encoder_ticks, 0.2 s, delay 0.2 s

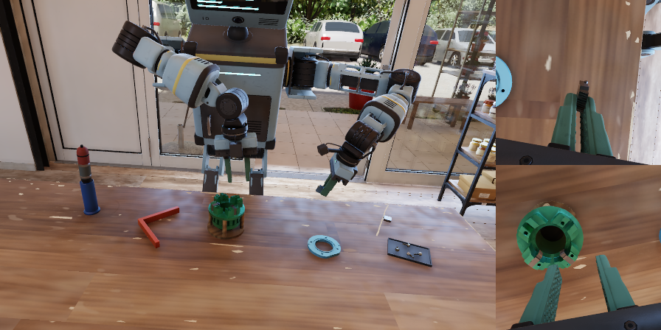R joints 133 5 -117 90 -69 59 72, 483 39 182, 4 12 -99, -6 99 12, 39. L joints 117 70 -112 113 104 -65 119, 403 307 109, -12 -33 -94, -99 13 8, 7. Torso joints 431. Base. Camera 1282 64 609, -90 0 -44, -3 100 5
3565,2107,713,3070,1259,2720,2872,39,3379,2844,776,3332,3231,1307,3406,7,431,0,0,2048

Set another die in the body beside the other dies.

3564,2152,776,3129,1212,2729,2540,36,3344,2756,850,3274,3487,1342,3271,0,428,0,0,2048
